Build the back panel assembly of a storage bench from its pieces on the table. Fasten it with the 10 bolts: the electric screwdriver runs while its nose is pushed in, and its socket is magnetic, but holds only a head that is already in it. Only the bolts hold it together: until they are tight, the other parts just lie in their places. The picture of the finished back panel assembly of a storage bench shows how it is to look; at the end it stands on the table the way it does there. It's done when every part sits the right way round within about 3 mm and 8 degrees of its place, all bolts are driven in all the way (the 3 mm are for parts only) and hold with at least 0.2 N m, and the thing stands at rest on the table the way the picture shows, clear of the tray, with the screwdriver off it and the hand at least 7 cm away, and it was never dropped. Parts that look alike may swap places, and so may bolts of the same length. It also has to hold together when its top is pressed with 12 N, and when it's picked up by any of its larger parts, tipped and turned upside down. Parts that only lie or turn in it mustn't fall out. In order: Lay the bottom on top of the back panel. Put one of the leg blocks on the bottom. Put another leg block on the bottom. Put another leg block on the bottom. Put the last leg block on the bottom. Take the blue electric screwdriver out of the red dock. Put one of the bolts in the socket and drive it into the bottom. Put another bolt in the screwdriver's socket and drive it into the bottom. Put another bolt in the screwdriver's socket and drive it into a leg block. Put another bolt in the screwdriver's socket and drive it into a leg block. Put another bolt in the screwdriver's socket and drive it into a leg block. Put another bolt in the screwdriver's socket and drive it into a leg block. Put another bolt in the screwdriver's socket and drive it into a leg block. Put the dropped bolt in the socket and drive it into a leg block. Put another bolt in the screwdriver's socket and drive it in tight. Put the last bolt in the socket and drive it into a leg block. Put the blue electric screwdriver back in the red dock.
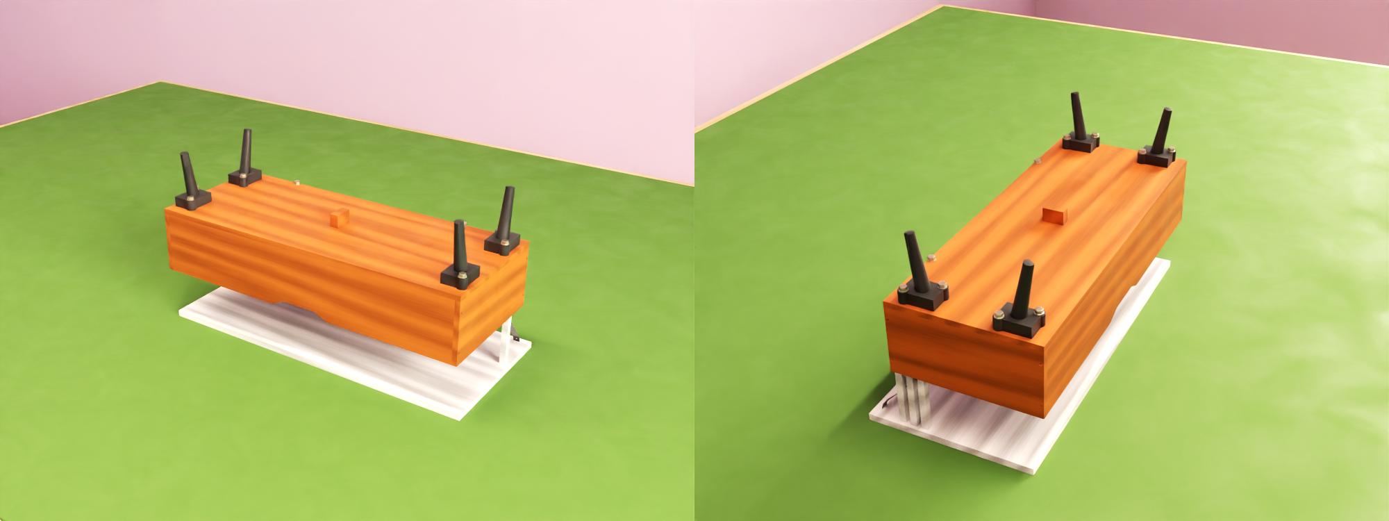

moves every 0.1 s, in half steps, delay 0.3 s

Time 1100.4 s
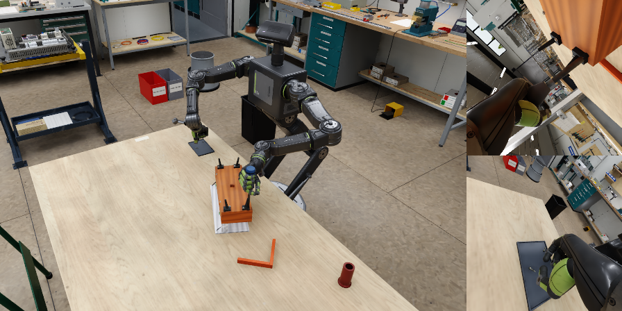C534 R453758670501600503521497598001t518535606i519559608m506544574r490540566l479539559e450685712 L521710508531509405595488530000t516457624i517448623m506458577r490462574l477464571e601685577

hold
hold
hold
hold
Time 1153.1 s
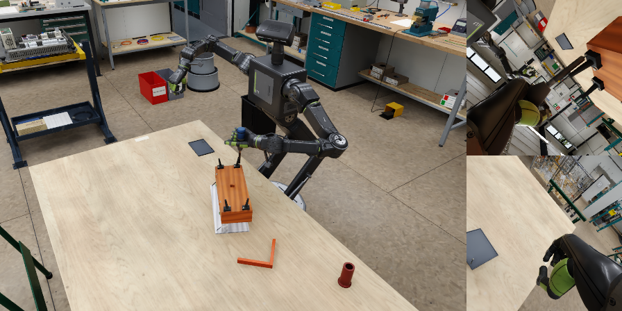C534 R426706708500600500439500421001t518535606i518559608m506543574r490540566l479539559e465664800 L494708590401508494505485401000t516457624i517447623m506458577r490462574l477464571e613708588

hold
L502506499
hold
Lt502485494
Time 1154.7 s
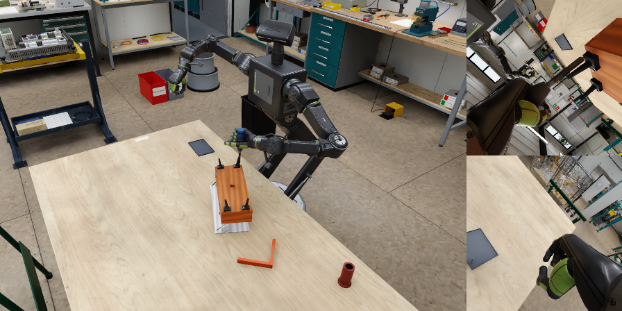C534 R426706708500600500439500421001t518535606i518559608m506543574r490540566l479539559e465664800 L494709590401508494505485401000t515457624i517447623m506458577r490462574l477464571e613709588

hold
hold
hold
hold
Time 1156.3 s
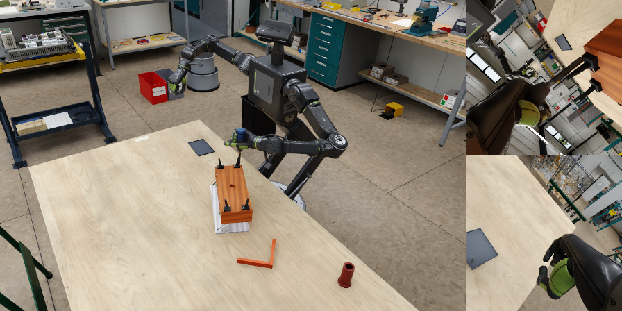C534 R426706708500600500439500421001t518535606i518559608m506543574r490540566l479539559e465664800 L494709590401508494505485401000t515457624i517447623m506458577r490462574l477464571e613709588

hold
hold
hold
hold
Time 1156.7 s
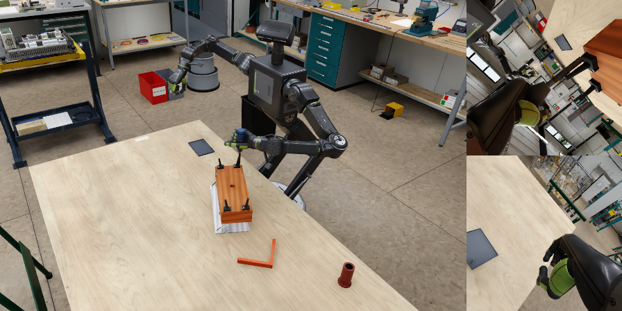C534 R426706708500600500439500421001t518535606i518559608m506543574r490540566l479539559e465664800 L494709590401508494505485401000t515457624i517447623m506458577r490462574l477464571e613709588

hold
hold
hold
hold
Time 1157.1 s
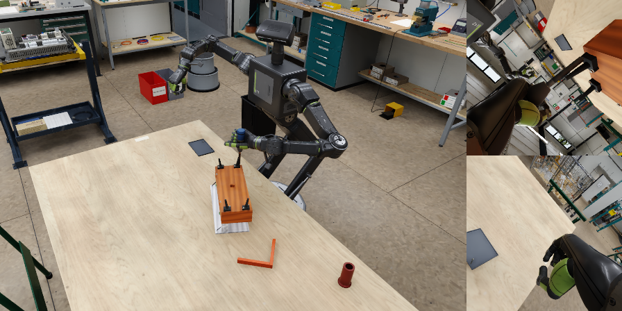C534 R426706708500600500439500421001t518535606i518559608m506543574r490540566l479539559e465664800 L494709590401508494505485401000t515457624i517447623m506458577r490462574l477464571e613709588

L501506502
hold
hold
hold
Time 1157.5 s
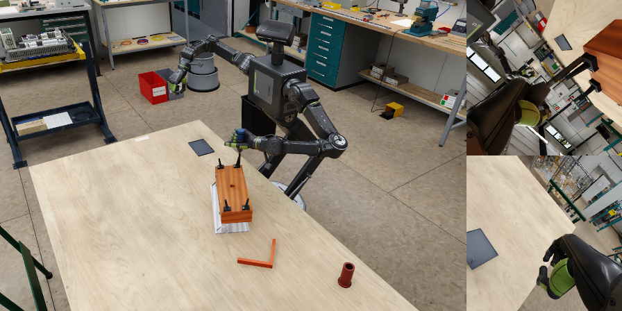C534 R426706708500600500439500421001t518535606i518559608m506543574r490540566l479539559e465664800 L494710590401508494505485401000t515457624i517447623m506458577r490462574l477464571e613709588

L503506501
hold
L501506502
hold
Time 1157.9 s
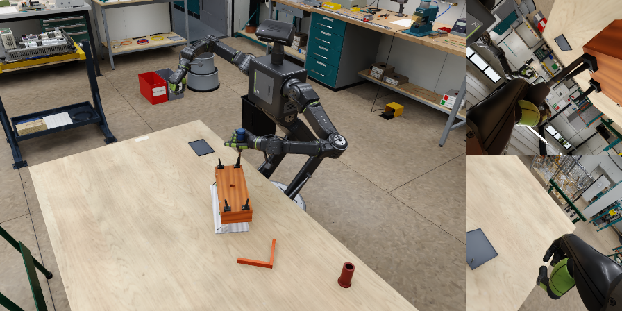C534 R426706708500600500439500421001t518535606i518559608m506543574r490540566l479539559e465664800 L494710590401509494505485401000t515457624i517447623m506458577r490462574l477464571e613709588

L503506501i502512494
hold
hold
Li502512495
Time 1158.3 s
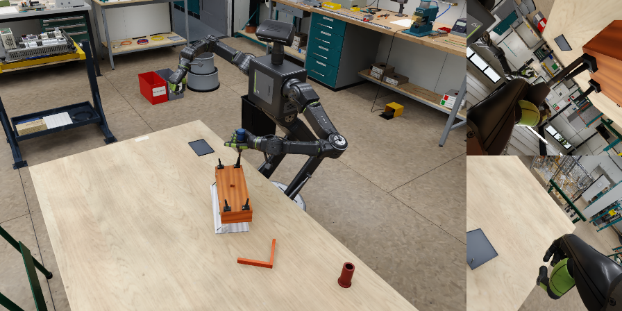C534 R426706708500600500439500421001t518535606i518559608m506543574r490540566l479539559e465664800 L494710590401509494505485401000t515457624i517447623m506458577r490462574l477464571e613709588

hold
hold
hold
hold
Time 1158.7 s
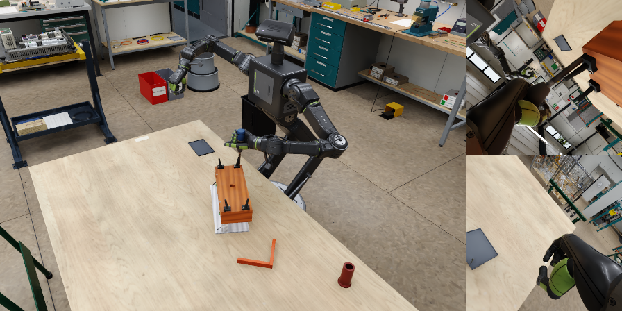C534 R426706708500600500439500421001t518535606i518559608m506543574r490540566l479539559e465664800 L494710590401509494505485401000t515457624i517447623m506458577r490462574l477464571e613709588

hold
L501506502500500500500
hold
L503506501
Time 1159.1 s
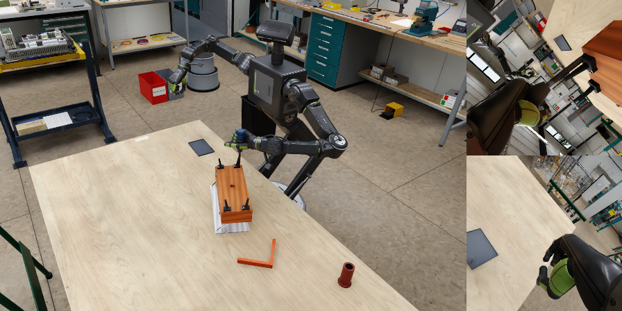C534 R426706708500600500439500421001t518535606i518559608m506543574r490540566l479539559e465664800 L494710590401508494505485401000t515457624i517447623m506458577r490462574l477464571e613709588

hold
hold
hold
hold
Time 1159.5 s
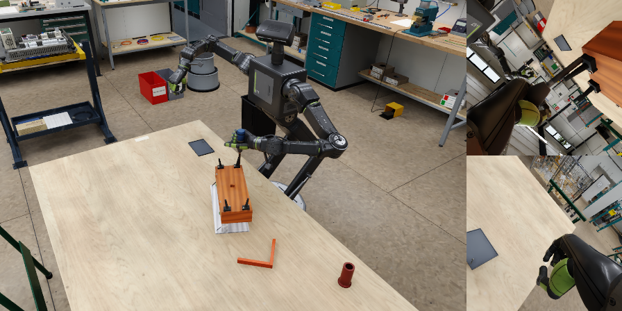C534 R426706708500600500439500421001t518535606i518559608m506543574r490540566l479539559e465664800 L494710590401509494505485401000t515457624i517447623m506458577r490462574l477464571e613709588

hold
hold
hold
hold
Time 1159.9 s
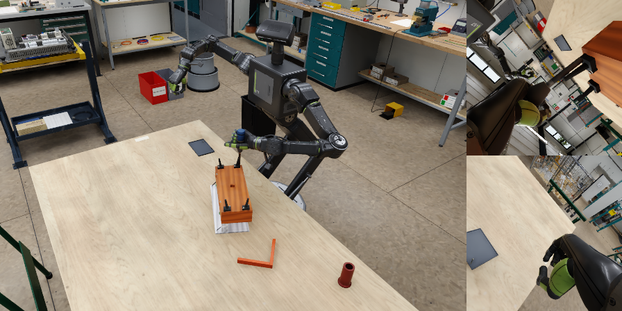C534 R426706708500600500439500421001t518535606i518559608m506543574r490540566l479539559e465664800 L494710590401509493505485401000t515457624i517447623m506458577r490462574l477464571e613709588

hold
hold
hold
hold
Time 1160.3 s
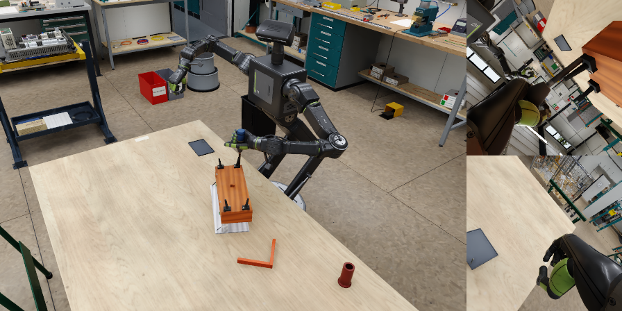C534 R426706708500600500439500421001t518535606i518559608m506543574r490540566l479539559e465664800 L494710590401509493505485401000t515457624i517447623m506458577r490462574l477464571e613709588

hold
hold
hold
hold
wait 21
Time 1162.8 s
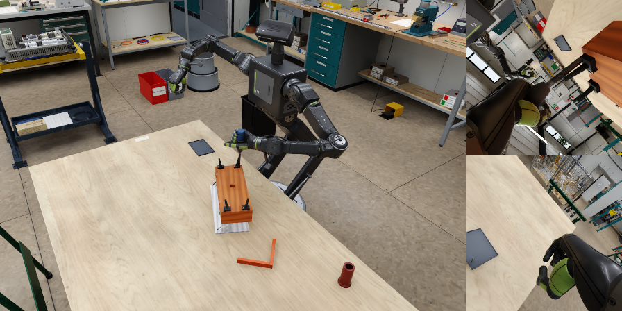C534 R426706708500600500439500421001t518535606i518559608m506543574r490540566l479539559e465664800 L494710590401509493505485401000t515457624i517447623m506458577r490462574l477464571e613709588

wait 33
L501502502
L501498502
L503496501
L503496501
L507494503498500504500
L510492505494500509500
L515490510490498515500
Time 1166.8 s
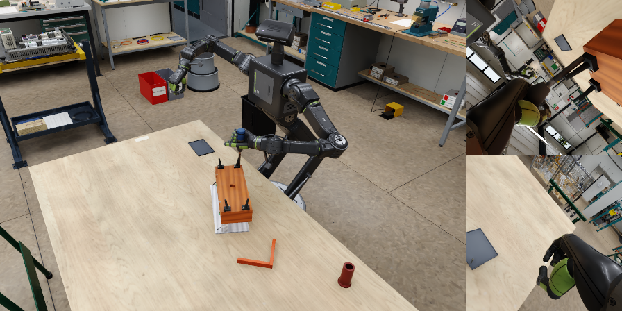C534 R426706708500600500439500421001t518535606i518559608m506543574r490540566l479539559e465664800 L494709590401509494505485401000t515457624i517447623m506458577r490462574l477464571e613709588

L519490512488498519500
L522490513486498523500
L523492514484496524500
L523494514484496524500
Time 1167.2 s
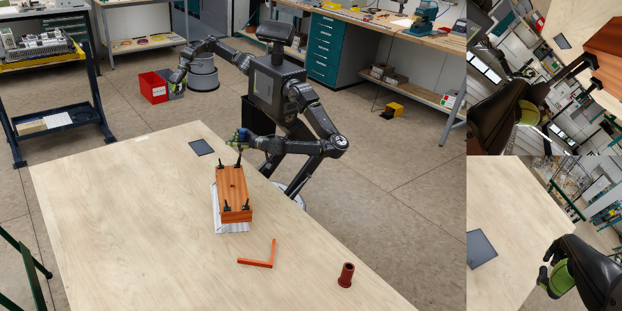C534 R426706708500600500439500421001t518535606i518559608m506543574r490540566l479539559e465664800 L495708591400502492507481402000t515457624i517447623m506458577r490462574l478464571e615711590

L523496514484498524500
L516496511486498520500
L511496507490498515500
L508496505493500511500
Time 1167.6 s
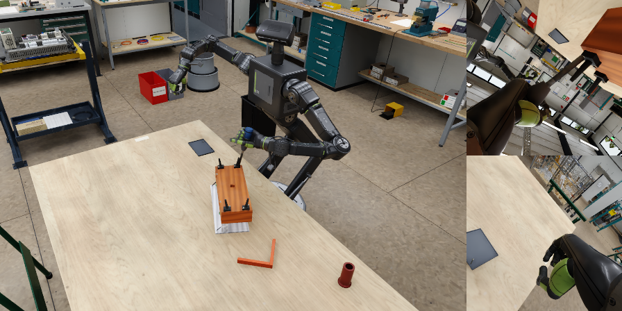C534 R426706708500600500439500421001t518535606i518559608m506543574r490540566l479539559e465664800 L500707594402483491514473405000t515457624i517447623m506458577r490462574l478464571e620719599

L505494504
L502492503
L502492503
L504492502500500500500
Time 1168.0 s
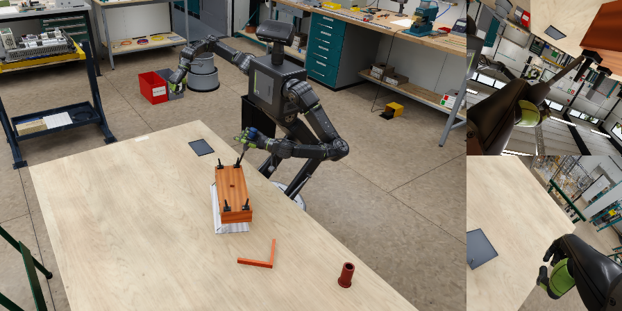C534 R426706708500600500439500421001t518535606i518559608m506543574r490540566l479539559e465664800 L504706596405471491519468407000t515457624i517447623m506458577r490462574l478464571e622725606

L504492502
hold
L500496500
hold
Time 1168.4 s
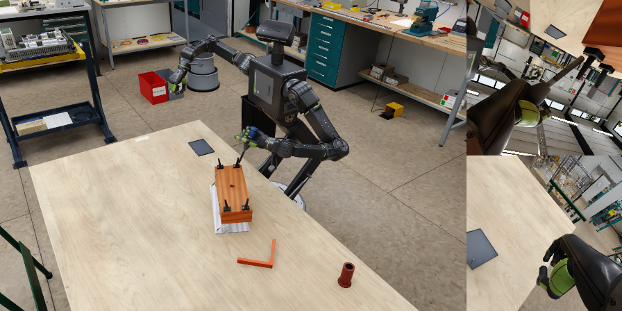C534 R426706708500600500439500421001t518535606i518559608m506543574r490540566l479539559e465664800 L505704597405469491519468407000t515457624i517447623m506458577r490462574l478464571e622725606

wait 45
L501496502
L500482500
L500464496
L484454477501498497500
